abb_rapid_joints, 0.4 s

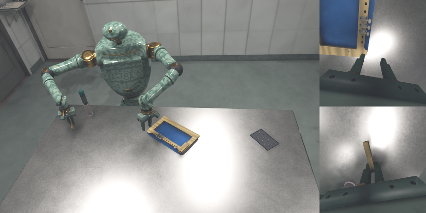R joints 82 78 -85 111 -126 92 -9, 435 -408 52, 0 2 -100, 25 -97 -2, 10. L joints 104 28 -105 82 -109 79 -108, 597 133 89, 10 -12 -99, 65 -74 16, 46. Torso joints 239. Base. Camera 1756 280 1282, -75 -3 -66, 6 99 -11
T_ROB_R: MoveAbsJ [82.4,78.5,-85.3,110.8,-125.8,92.1,-8.7], vmax, fine, tool0;
T_ROB_R: g_MoveTo 10.2;
T_ROB_L: MoveAbsJ [104.5,28.4,-104.8,82.4,-109.1,79.5,-108.2], vmax, fine, tool0;
T_ROB_L: g_MoveTo 46.0;
Set_torso [238.6];
Set_base [0.0,0.0,0.0];

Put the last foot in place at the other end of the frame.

T_ROB_R: MoveAbsJ [84.4,71.4,-81.7,107.9,-117.0,97.2,-12.3], vmax, fine, tool0;
T_ROB_R: g_MoveTo 0.1;
T_ROB_L: MoveAbsJ [101.2,29.3,-98.8,99.1,-118.0,66.3,-90.9], vmax, fine, tool0;
